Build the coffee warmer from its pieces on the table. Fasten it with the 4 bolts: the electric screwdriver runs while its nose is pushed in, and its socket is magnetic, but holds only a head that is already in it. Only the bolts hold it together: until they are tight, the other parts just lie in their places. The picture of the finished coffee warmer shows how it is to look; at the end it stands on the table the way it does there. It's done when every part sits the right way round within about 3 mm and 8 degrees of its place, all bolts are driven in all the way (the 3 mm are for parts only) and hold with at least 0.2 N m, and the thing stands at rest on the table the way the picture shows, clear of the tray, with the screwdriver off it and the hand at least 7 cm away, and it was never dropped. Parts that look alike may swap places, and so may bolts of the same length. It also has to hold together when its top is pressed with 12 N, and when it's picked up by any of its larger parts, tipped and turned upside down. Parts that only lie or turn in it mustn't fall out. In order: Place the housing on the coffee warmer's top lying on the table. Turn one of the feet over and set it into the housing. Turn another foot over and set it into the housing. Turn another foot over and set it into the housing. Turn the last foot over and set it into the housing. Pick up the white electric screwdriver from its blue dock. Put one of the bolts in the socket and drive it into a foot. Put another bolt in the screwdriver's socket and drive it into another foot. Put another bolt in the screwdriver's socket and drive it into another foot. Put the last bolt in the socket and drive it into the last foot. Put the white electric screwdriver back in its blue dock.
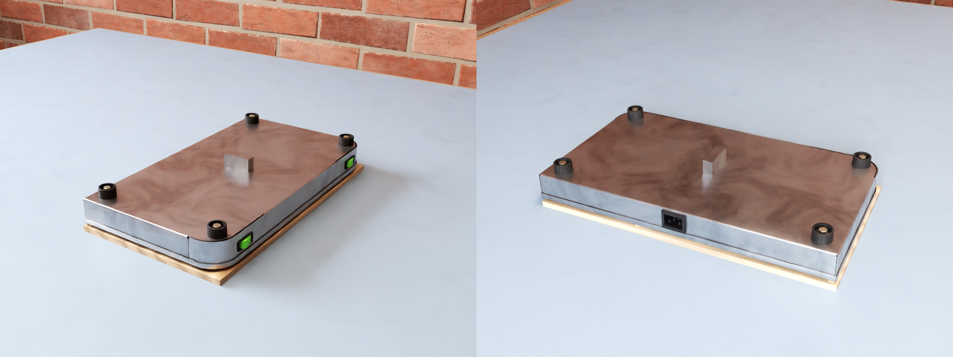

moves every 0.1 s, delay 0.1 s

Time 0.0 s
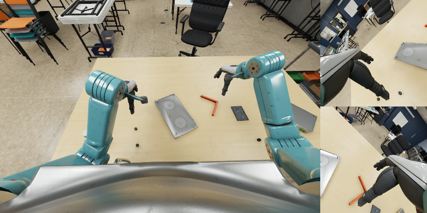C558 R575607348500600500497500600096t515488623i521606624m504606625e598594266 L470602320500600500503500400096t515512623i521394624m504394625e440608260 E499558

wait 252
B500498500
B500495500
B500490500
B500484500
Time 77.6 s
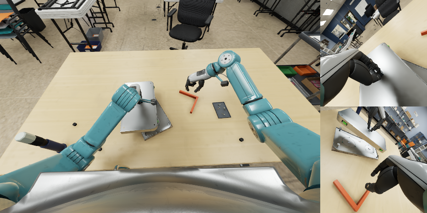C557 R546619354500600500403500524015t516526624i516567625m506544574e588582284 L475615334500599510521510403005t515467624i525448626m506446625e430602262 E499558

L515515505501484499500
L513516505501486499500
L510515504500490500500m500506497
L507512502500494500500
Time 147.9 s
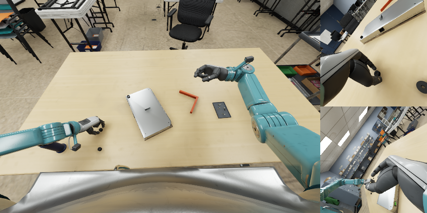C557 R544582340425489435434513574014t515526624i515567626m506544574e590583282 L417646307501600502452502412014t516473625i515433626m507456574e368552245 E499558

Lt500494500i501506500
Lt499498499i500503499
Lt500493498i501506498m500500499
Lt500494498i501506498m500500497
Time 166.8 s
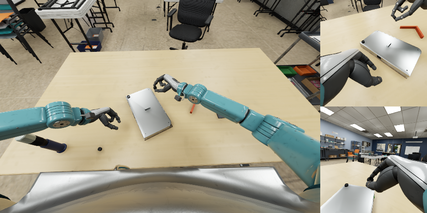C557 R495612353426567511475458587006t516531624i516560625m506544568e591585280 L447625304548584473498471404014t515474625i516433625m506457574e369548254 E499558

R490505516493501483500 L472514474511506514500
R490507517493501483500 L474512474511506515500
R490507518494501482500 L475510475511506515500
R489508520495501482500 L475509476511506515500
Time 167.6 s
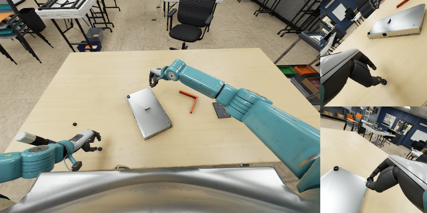C557 R488619368468595497464491593006t516531624i516560625m506544568e567572298 L424636284507600498488499401014t515474625i516433625m506457574e365543236 E499558

R492516515503501483500t500504499 L495511494503501503500
R493518510503500485500 L498509498501500502500
R495518507503500489500e469490499 L500505500
R497516505504500493500
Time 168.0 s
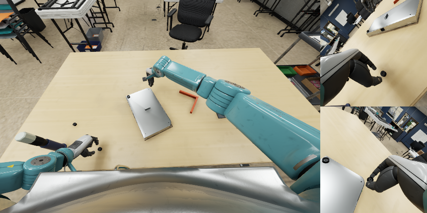C557 R486626374492600498463499593006t516531624i516560625m506544568e549566301 L421640281500600502485502401014t515474625i516433625m506457574e365545236 E499558

R499512503503501496500e485495498
R499509500
R499504500
hold
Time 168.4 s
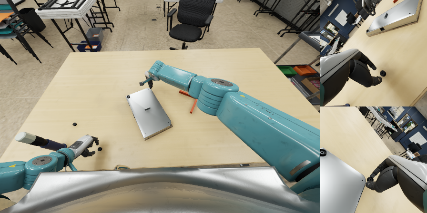C557 R485632376499600502464498593006t516531624i516560625m506544568e541564300 L421640281500600502485502401014t515474625i516433625m506457574e365545237 E499558

hold
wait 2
Rt499504499
hold
hold
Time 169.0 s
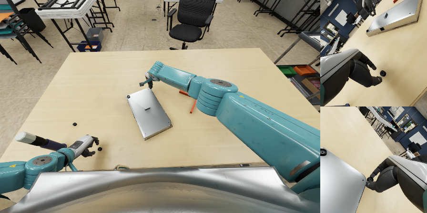C557 R485632376499600502464498593006t516531624i516560625m506544568e541564300 L421640281500600502485502401014t515474625i516433625m506457574e365545237 E499558

Rt500504499
Rt501504499
hold
hold
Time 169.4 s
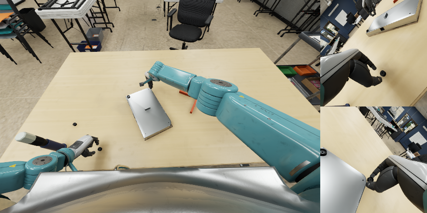C557 R485632375499600502464498593006t515531624i516560625m506544568e541564300 L421640281500600502485502401014t515474625i516433625m506457574e365545237 E499558

hold
hold
hold
R498502499
R497503498
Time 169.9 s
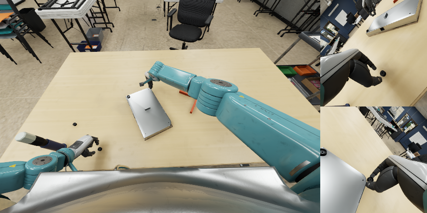C557 R485632376499600502464498593006t515531624i516560625m506544568e541564300 L421640281500600502485502401014t515474625i516433625m506457574e365545237 E499558

R495505498
R494506498
R494507498
R497507498
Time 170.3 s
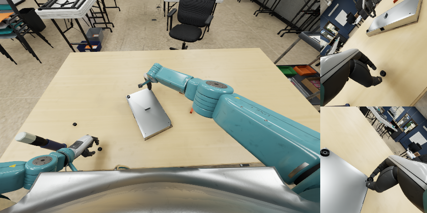C557 R483635375499600502464498593006t515531624i516560625m506544568e538565299 L421640281500600502485502401014t515474625i516433625m506457574e365545237 E499558

R499506499
R500504500
R499502500
R500502500
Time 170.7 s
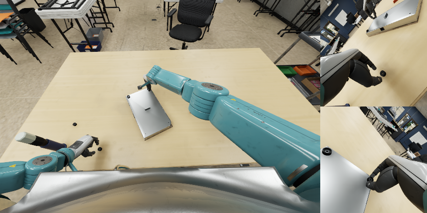C557 R482637374499600502464498593006t515531624i516560625m506544568e535565297 L421640281500600502485502401014t515474625i516433625m506457574e365545237 E499558

Rt500502500i500498500
Rt500499500i500501500
Ri500501500
Rt500498500i500502500
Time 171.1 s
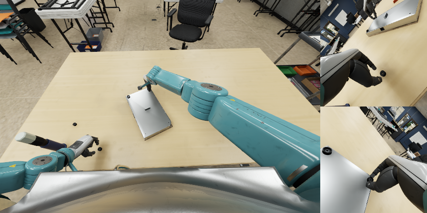C557 R482637374499600502464498593007t515530624i516561626m506544568e534565297 L421640281500600502485502401014t515474625i516433625m506457574e365545237 E499558

Rt500498500i500503500
Rt500497500i500503500
Rt500498500i499504500m500500502
Rm500499503
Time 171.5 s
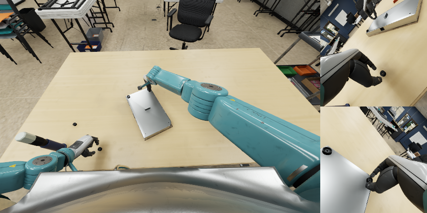C557 R482637374499600502464498593011t515528624i516564626m506544568e534565297 L421640281500600502485502401014t515474625i516433625m506457574e365545237 E499558

Rm500500505
Ri500501500m500499504
Rm500500502
Rm500500502
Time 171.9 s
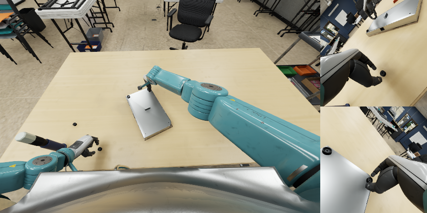C557 R482637374499600502464498593013t515527624i515567626m507543573e534565297 L421640281500600502485502401014t515474625i516433625m506457574e365545237 E499558

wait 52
L502503501
L504505501
L505508501
L505511501
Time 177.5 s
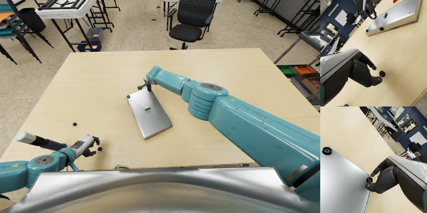C557 R482637374499600502464498593013t515527624i515567626m507543574e534565297 L422642281500600502485502401014t515474625i516433625m506457574e365546238 E499558

L503511500
L502509500
L500506500
L500504500
